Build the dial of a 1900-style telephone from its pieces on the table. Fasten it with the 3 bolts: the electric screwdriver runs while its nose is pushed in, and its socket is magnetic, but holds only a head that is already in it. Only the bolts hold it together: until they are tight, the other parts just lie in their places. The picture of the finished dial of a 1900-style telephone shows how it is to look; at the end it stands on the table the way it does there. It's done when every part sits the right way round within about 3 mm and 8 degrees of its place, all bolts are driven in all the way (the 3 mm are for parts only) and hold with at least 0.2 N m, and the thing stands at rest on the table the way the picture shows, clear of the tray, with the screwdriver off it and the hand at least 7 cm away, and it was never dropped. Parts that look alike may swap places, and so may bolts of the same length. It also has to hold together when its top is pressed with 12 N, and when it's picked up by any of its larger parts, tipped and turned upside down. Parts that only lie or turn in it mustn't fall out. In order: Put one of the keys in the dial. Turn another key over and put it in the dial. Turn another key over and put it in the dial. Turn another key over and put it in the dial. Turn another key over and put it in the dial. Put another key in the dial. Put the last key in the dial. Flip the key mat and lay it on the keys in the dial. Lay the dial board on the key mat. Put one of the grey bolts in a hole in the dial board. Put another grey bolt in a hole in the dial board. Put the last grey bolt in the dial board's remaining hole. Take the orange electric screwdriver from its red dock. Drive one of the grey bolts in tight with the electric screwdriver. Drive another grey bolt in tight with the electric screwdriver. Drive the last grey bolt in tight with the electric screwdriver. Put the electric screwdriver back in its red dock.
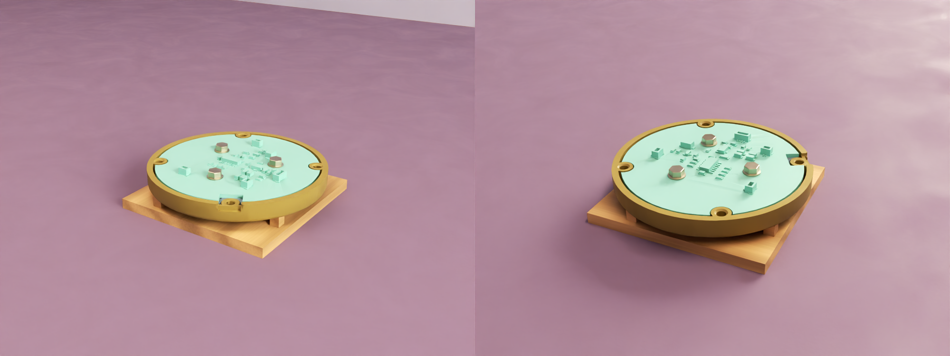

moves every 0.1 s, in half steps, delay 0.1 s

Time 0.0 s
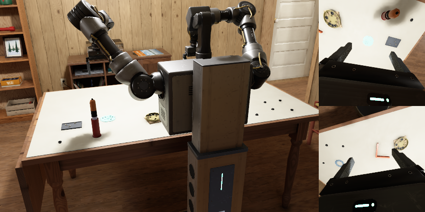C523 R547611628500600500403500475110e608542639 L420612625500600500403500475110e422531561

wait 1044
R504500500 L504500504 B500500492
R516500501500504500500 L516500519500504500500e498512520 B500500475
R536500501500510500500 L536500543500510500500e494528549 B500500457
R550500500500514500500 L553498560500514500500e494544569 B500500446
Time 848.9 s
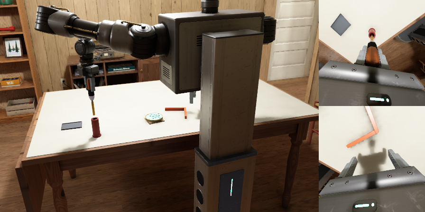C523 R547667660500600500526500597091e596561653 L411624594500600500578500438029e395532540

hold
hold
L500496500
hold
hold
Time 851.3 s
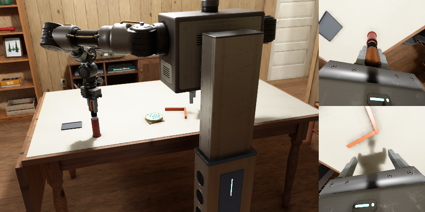C523 R547667660500600500526500597091e595561653 L412653594500600500578500438029e395549546

hold
hold
L500500498500500500517
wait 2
L500498500
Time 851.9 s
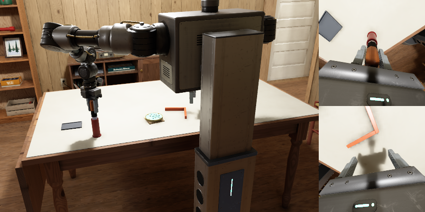C523 R547667660500600500526500597091e595561653 L411653594500600500579500438044e395549546

hold
hold
L500494500
L500482500
L500466500
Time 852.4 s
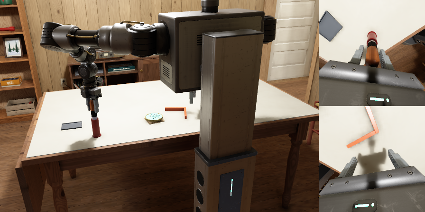C523 R547667660500600500526500597091e595561653 L411652594500600500578500438046e395549546

L502448500
L502436498
L500428498
L500430500e499460486
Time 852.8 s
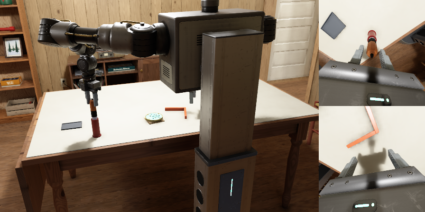C523 R547667660500600500526500597091e595561653 L411641593500600500578500438046e394544543

L500440500
L500452500
L500466500
L500476502
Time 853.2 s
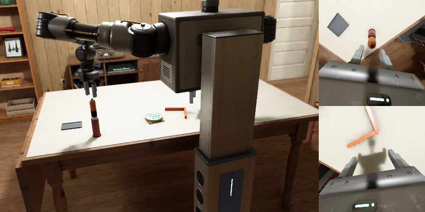C523 R547667660500600500526500597091e595561653 L411630593500600500579500438046e394538540

L500488500
hold
hold
hold
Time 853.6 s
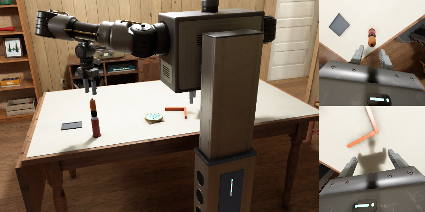C523 R547667660500600500526500597091e595561653 L411628594500600500578500438046e394536540

hold
hold
hold
hold
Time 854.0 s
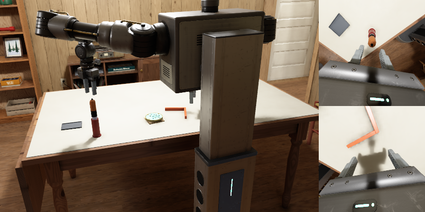C523 R547667660500600500526500597091e595561653 L411628594500600500578500438046e394536540

hold
hold
hold
hold
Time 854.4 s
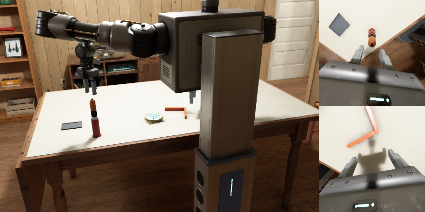C523 R547667660500600500526500597091e595561653 L411628594500600500578500438046e394536540

done
